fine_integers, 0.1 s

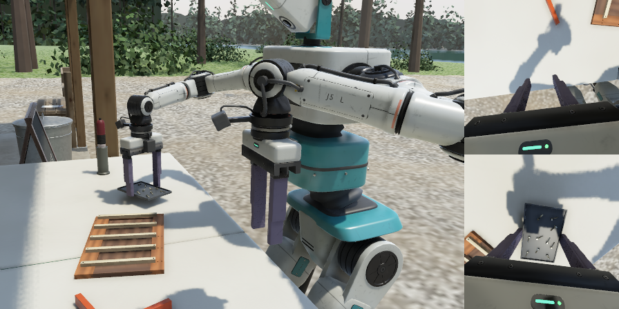R 436 -339 799, -1 1 -100, -87 -50 0, 96. L 341 330 938, 0 0 -100, 0 -100 0, 56. Base. Camera 656 948 1257, -36 -90 -26, -93 37 2
43551,-33898,79873,-27138,15762,166,9580,34098,32989,93804,31404,-6,-67,5577,0,0,0

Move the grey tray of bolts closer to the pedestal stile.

43219,-33261,79374,-27610,14928,168,8572,34047,33012,93805,31403,-9,-53,5577,0,1,0
